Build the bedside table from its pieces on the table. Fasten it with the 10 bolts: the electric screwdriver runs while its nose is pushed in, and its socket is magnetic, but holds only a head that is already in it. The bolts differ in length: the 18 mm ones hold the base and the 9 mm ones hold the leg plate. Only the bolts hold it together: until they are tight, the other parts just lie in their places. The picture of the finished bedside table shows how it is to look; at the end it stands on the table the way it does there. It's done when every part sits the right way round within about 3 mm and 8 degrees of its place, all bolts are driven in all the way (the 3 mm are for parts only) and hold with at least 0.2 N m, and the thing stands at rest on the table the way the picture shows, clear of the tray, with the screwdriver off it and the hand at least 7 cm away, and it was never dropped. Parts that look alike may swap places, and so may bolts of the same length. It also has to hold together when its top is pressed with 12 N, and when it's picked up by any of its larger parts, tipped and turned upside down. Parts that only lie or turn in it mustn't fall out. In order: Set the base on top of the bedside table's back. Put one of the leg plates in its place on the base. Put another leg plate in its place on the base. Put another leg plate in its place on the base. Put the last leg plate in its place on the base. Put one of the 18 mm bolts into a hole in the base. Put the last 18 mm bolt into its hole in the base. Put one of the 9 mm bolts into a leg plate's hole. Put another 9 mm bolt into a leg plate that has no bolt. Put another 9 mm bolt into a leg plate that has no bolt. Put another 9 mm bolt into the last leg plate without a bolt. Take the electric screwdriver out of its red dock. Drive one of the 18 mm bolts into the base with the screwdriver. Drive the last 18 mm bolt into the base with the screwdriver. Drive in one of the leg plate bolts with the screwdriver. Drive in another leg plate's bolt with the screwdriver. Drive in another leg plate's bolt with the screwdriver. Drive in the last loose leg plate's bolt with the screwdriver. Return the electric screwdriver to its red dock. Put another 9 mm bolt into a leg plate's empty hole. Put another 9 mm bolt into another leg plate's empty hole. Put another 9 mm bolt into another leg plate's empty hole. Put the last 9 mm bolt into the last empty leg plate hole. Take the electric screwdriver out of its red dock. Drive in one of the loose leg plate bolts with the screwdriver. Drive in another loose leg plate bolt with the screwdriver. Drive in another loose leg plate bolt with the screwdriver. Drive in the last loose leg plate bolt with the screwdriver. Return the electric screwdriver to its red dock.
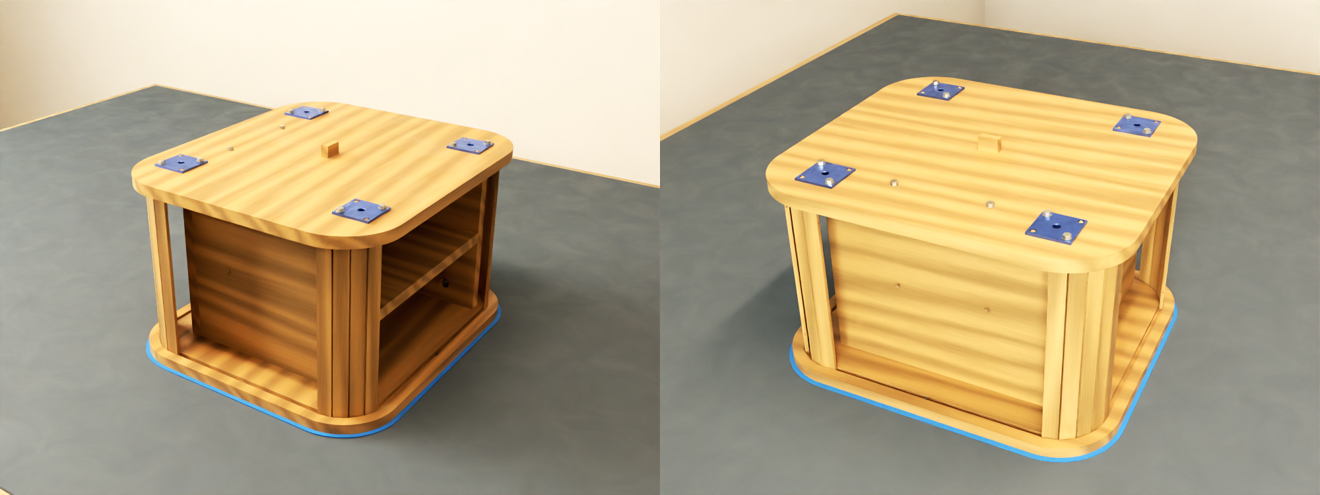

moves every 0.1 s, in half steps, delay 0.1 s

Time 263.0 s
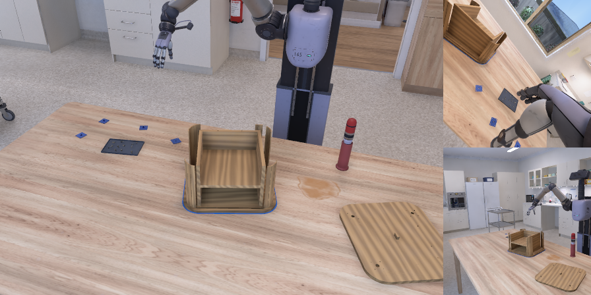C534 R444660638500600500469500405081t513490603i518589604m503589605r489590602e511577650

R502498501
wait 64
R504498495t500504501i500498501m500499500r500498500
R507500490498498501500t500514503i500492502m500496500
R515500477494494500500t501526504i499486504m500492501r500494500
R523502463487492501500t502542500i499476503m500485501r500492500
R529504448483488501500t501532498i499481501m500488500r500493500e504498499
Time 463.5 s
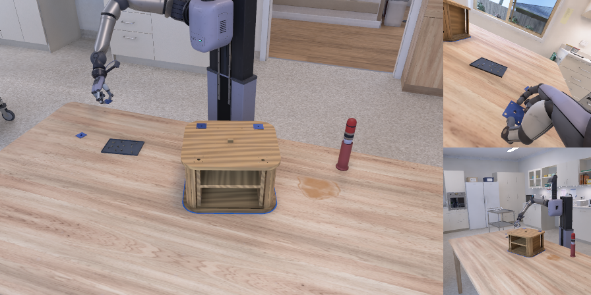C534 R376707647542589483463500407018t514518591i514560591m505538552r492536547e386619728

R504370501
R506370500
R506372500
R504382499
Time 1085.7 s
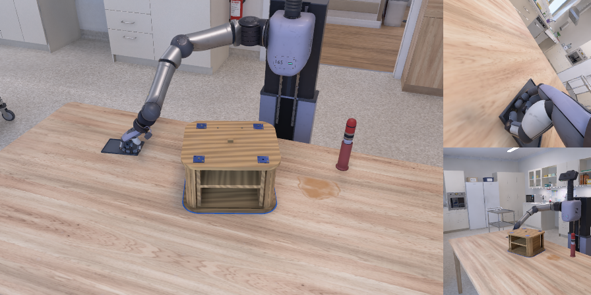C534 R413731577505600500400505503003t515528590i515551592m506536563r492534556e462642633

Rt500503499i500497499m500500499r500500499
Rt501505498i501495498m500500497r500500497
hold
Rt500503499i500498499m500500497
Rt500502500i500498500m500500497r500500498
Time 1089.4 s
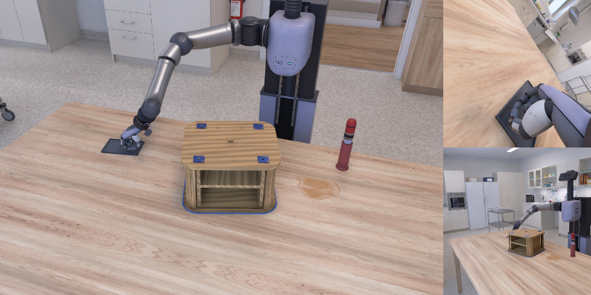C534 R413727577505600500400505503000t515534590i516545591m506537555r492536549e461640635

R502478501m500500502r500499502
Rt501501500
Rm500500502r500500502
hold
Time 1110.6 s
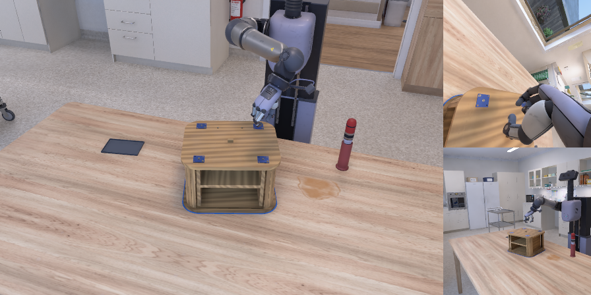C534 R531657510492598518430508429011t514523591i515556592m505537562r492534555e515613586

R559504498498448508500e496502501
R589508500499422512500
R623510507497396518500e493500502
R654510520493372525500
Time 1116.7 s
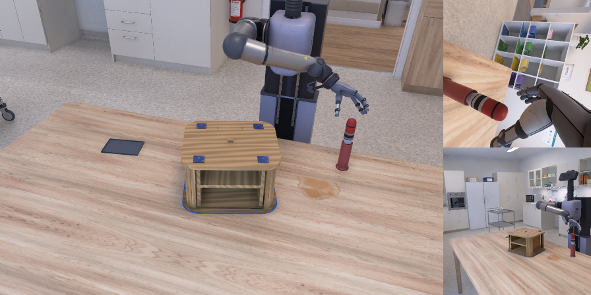C534 R613675560514568428598501520081t513490603i518589604m503590606r490590602e512624585

R504518485
R507528475
R510538465
R511546460500498500500
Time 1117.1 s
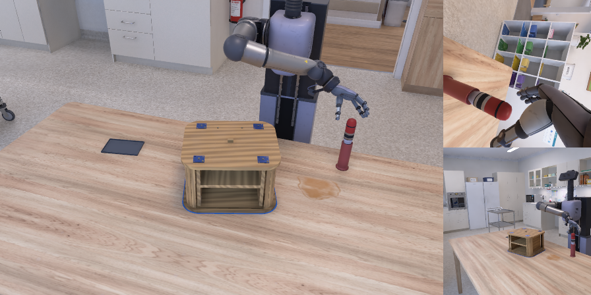C534 R614679557514568428598501520081t513490603i518589604m503590606r490590602e513626584

R510546457
R509544461
R507536469
R505528474
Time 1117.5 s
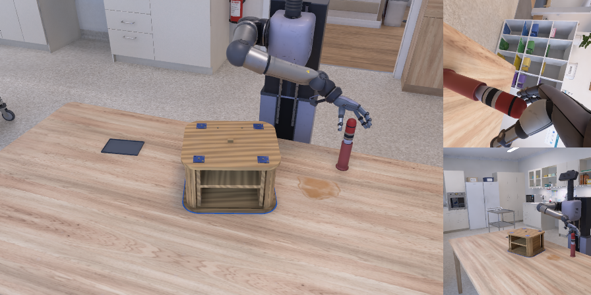C534 R615686550515568428598501521081t513490603i518589604m503590606r490590602e516631583

R503520480
R502516484
hold
R501506496
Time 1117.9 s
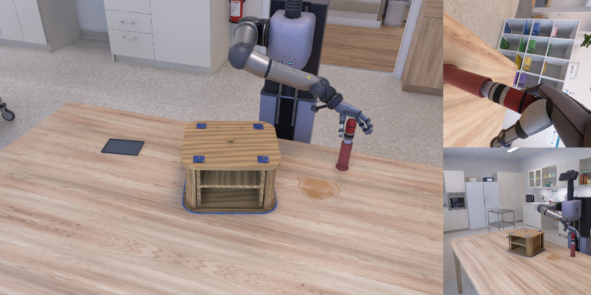C534 R616689547515568428598501521081t513490603i518589604m503590606r490590602e517633583

hold
Rt500502501i500496501m500497500r500497500
Rt500510501i500487501m500489499r500488500
Rt500511501i500486501m500488500r500487500
Rt500511501i500489500m500489500r500488500
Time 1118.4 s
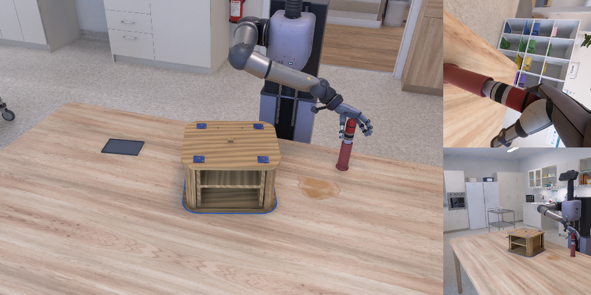C534 R616689547515568428598501521076t513494604i518580606m503583605r490583602e517633583

Ri500491499m500488500r500489500
Ri500496500m500490500r500495500
Rt499503498i500496500m500495500r500495500
Rt499507499i500498500m500497500r500497500
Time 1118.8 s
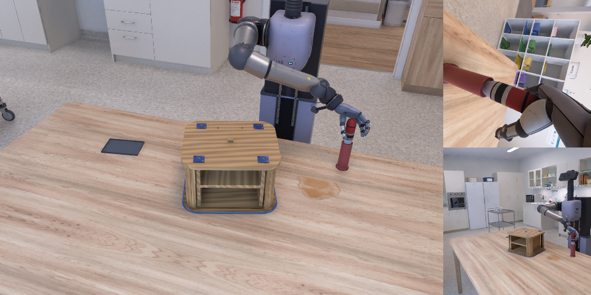C534 R616689547515568428598501521054t513503605i518570605m503570605r490571602e517633583

Rt500504500i500495500m500497500
Rt501519498i500487498m500492498
Rt503534492i499479496m500489497
Rt500500499i500503500m500502500
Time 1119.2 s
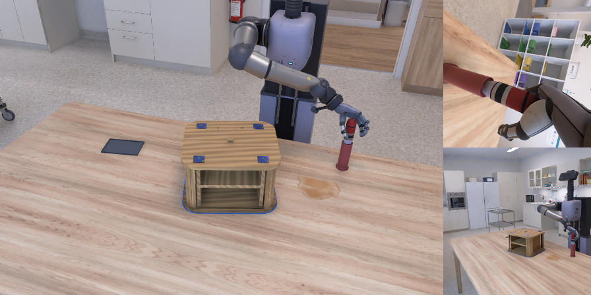C534 R616689547515568428598501521035t513515604i518561605m503564605r490569602e517633583

Rt499489501
hold
hold
Ri500502500
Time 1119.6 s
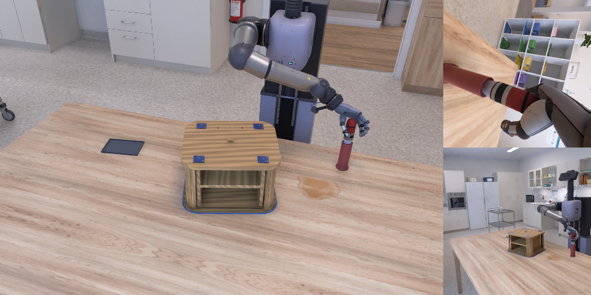C534 R616689547515568428598501521042t512512604i518567605m503568605r490568602e517633583

Rt500505500i500498500m500498500r500498500
Rt500506500i500495500m500495500r500495500
hold
Rt500504500i500495500m500495500r500495500
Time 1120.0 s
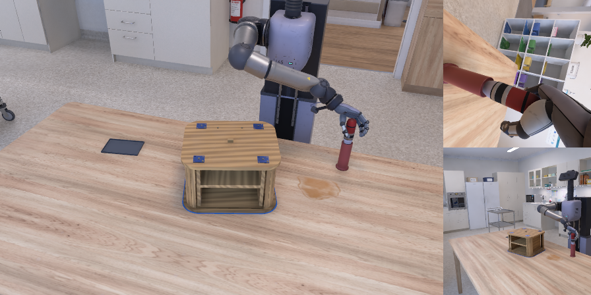C534 R616689547515568428598501521035t512516604i518564605m503564605r490565602e517633583

Rt500504500i500495500m500495500r500495500
Rt500504500m500495500r500495500
Rt500504500i500496500m500495500r500495500
Rt500504500i500496500m500495500r500495500
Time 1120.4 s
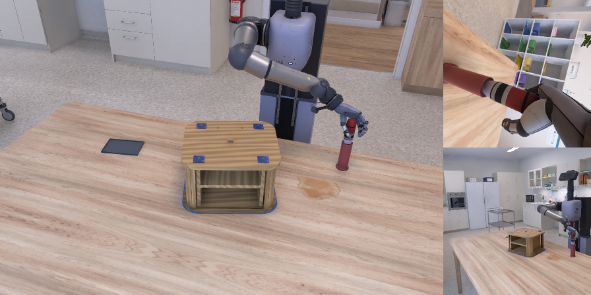C534 R616689547515568428598501521026t513520605i518559605m503559605r490559602e517633583

Rt500504500i500496500m500495500r500495500
Rt500504500i500496500m500495500r500495500
Rt500504500i500496500m500495500r500495500
Rt500504500i500496500m500495500r500495500
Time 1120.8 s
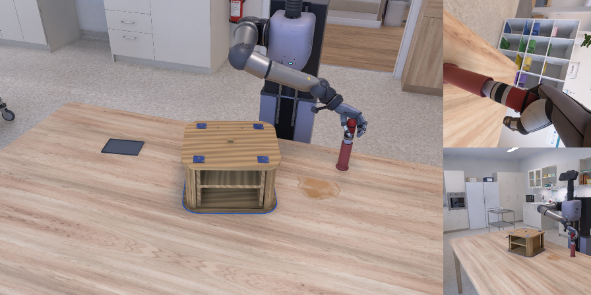C534 R616689547515568428598501521015t513525605i518553605m503552605r490552602e517633583

Rt500505500i500496500m500495500r500495500
Rt500505500i500495500m500495500r500495500
Rt500505500i500495500m500495500r500495500
Rt500505500i500495500m500495500r500495500
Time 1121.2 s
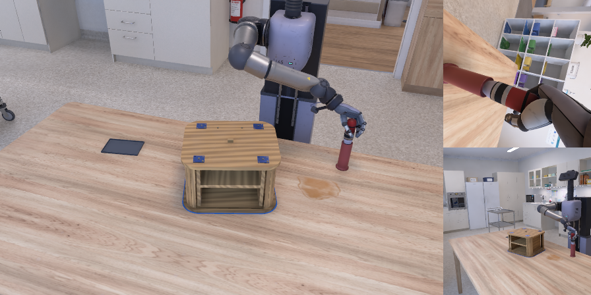C534 R616689547515568428598501521005t513530605i518549605m503547605r490547602e517633583

Rt500501500i500499500r500495500
Rt501512495i500493497m500498498
Rt503527486i499484492m501494496
Rt506536476i498478488m501491494
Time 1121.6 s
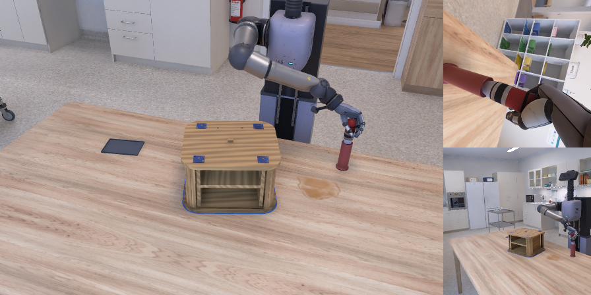C534 R616689547515568428598501521000t513539601i518545604m504542603r490542602e517633583

Rt505529480i498480489
Rt505525484i498480489
hold
Ri498479488r500499500
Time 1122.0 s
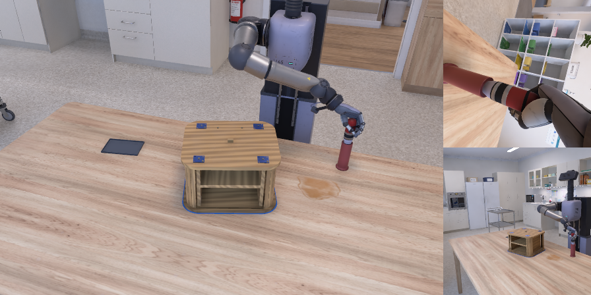C534 R616689547515568428598501521000t513541600i518545604m505541603r490542602e517633583

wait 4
R500496500t505524485
R500488500i498478488
R500478500
R500462500i498478487
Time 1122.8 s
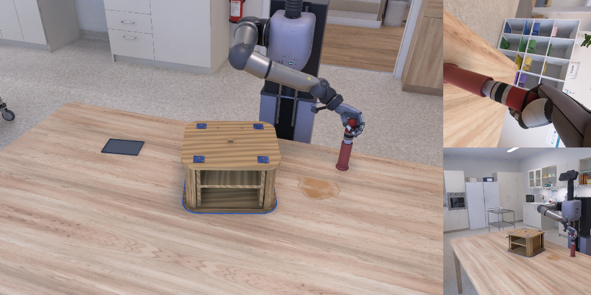C534 R616688547515568428598501521000t513541600i518544604m505541603r490541602e517632583

R499446502m500492496
R501428502
R501412502
R501398502m498493496
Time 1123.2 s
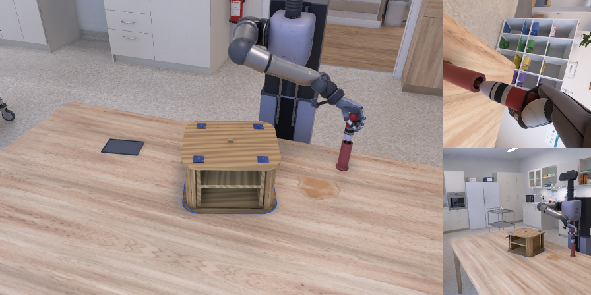C534 R616680547515568428598501521000t514541601i518544604m506541603r490541602e517623584

R501392502e500408521
R501392502
R501400502
R501420502
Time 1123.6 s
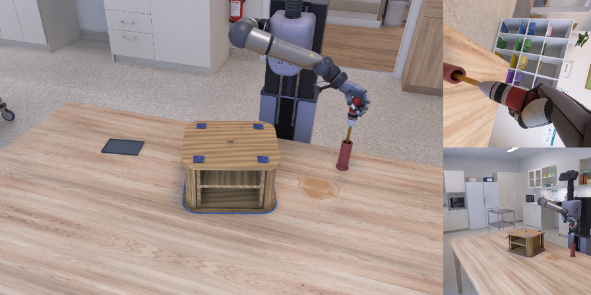C534 R616664547515568428598501521000t514541601i518544604m506541603r490541602e517609587

R501442502i498478487
R501466502
hold
Rt504524485
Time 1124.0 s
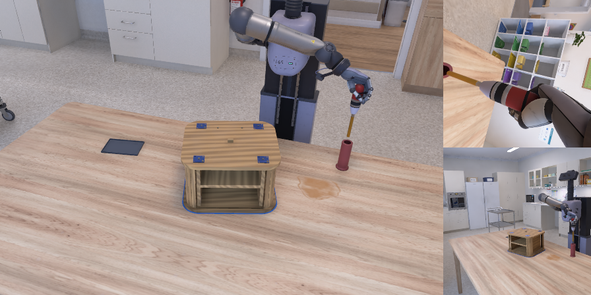C534 R616655547515568428598501521000t513541601i518544604m506541603r490541602e518603590

hold
Ri498477486
hold
hold
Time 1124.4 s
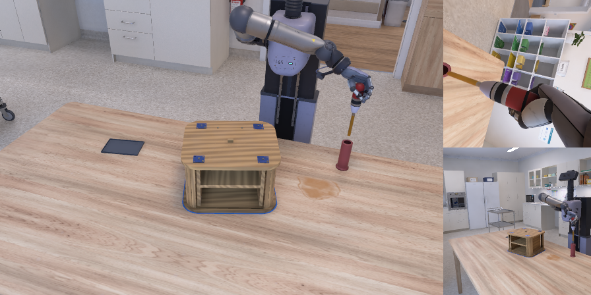C534 R616655547515568428598501521000t513541601i518544604m506541603r490541602e518603590

hold
hold
hold
Rt504524486
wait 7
Ri498477485
hold
Rt504523486
hold
hold
hold
hold
Ri498477485
hold
hold
hold
hold
hold
hold
Rt504523487i498476485
hold
hold
R499490502
R499484502
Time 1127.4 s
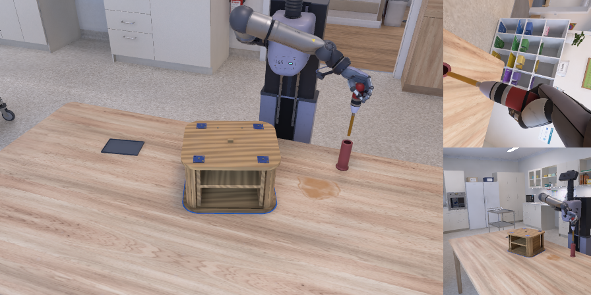C534 R616655547515568428598501521000t513540601i518544604m506541603r490541602e518603590

R499476502
R501472504
R501468502
R499466502i498476484
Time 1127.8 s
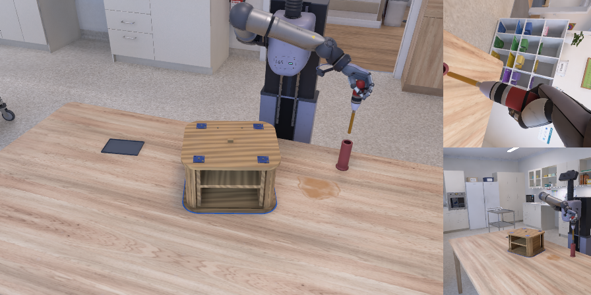C534 R616651547515568428598501521000t513540601i518544604m506541603r490541602e518600591

R500458500
R498448499
R484444500502502501500
R465446500502504501500e467480522
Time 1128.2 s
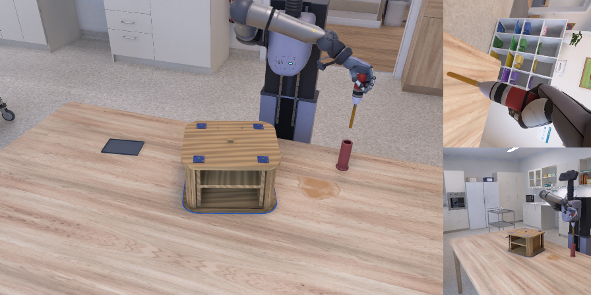C534 R615643547514568428598501520000t513540601i518543603m506541603r490541602e517595594

R430462499500508500500
R398480501500512500500t504523487
R373490500500516500500e398498544
R363494501500516500500
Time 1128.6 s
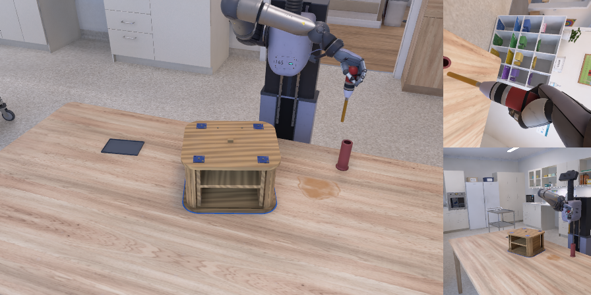C534 R602640546510568427599501515000t513540601i518543603m506541603r490541602e506593599

R361496500502518501500
R360500496502518501500i498476484
R362500495502518501500t504522487e403522566
R362500495502518501500
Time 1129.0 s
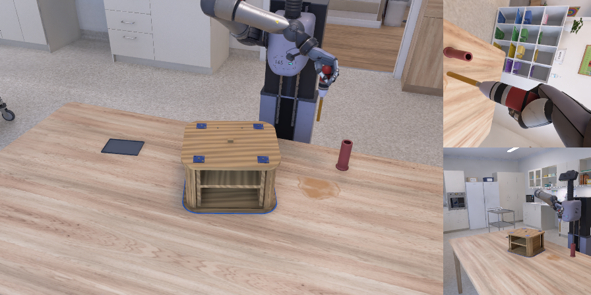C534 R579640545504568427600500506000t513540601i518543603m506541603r490541602e489595608

R364500495502518501500
R366500496502518501500
R367500494500516500500t504522488
R365500493500516500500e432548572
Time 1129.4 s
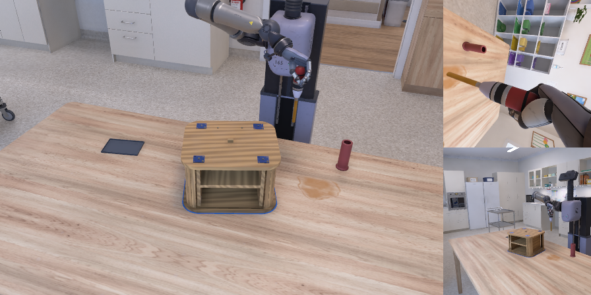C534 R557640544497568427600500496000t513540601i518543603m506541603r490541602e476600620

R369500494500516500500
R376502497502516501500i498475484
R401502497501512502500
R430500497501510502500
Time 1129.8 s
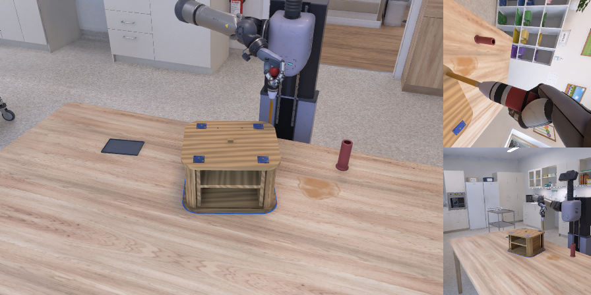C534 R537640543491568427599500488000t513540601i518543603m506541603r490541602e468608630

R461500497
R482498499
Ri498475483
hold
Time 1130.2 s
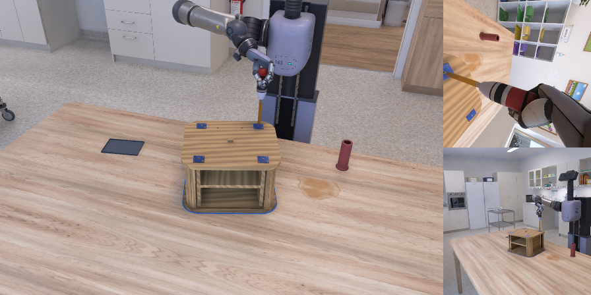C534 R531641542489568428599501486000t513540601i518543603m506541603r490541602e466609633

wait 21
R504498501
R504498499
R506498500
R507498498
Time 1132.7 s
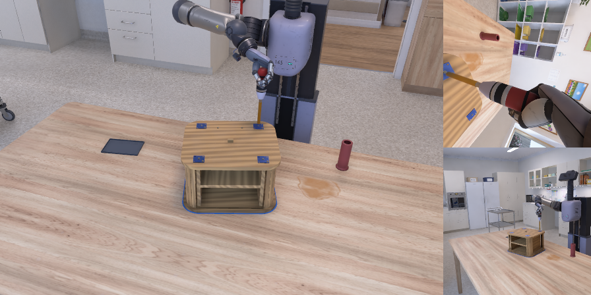C534 R531640542489568427599501486000t513540601i518543603m506541603r490541602e466609633

hold
R504498499
hold
hold
hold
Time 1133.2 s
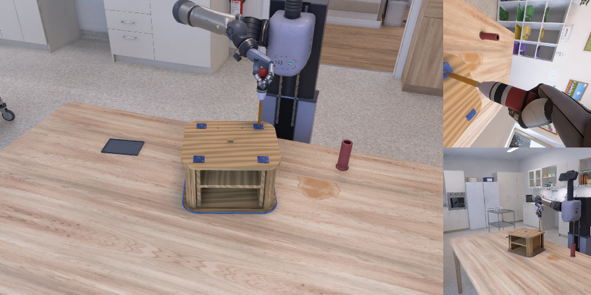C534 R532641542489568427599501486000t513540601i518543603m506541603r490541602e466609632

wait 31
R501498502
R501500504501500498500
R498504506
R498504506
R498504506
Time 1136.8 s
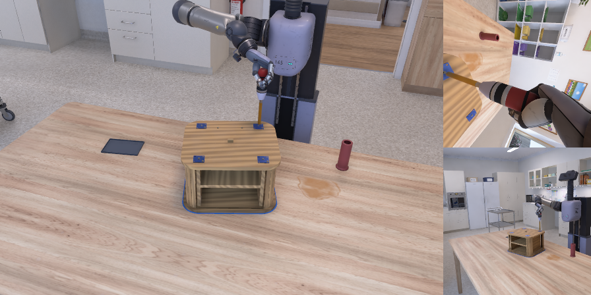C534 R531641542490568427599500486000t513540601i518543603m506541603r490541602e466609633

R499504504
R501506502
R502506501
R504506501
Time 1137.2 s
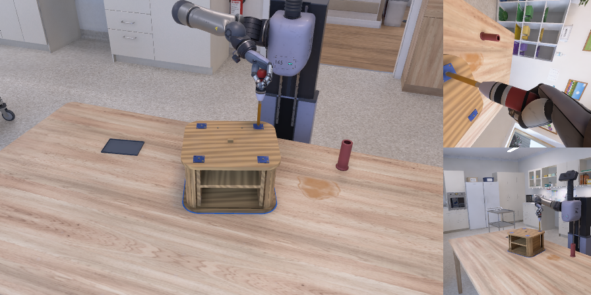C534 R531642543490568427599500486000t513540601i518543603m506541603r490541602e466610633

R504504501
R504504501
R503504503
R503506503
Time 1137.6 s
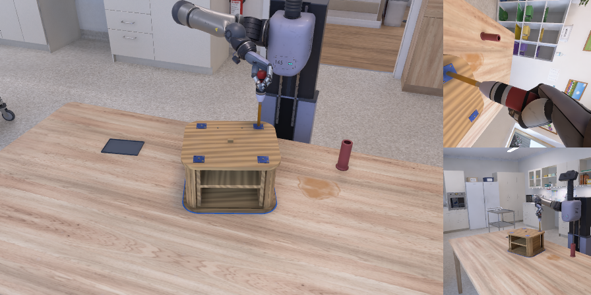C534 R531643543490568427599500486000t513540601i518543603m506541603r490541602e466610633

hold
R502508501
R502510501
R502512501
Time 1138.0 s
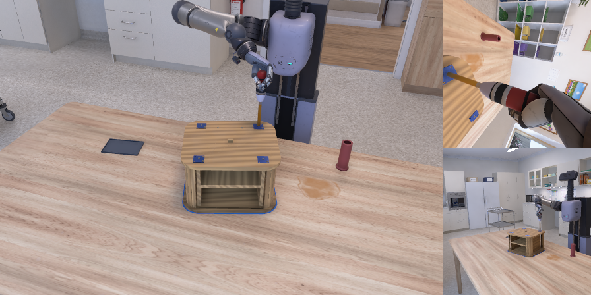C534 R531644543490568428599500486000t513540601i518543603m506541603r490541602e465610633

R502514501
R502514499
R501514498
hold
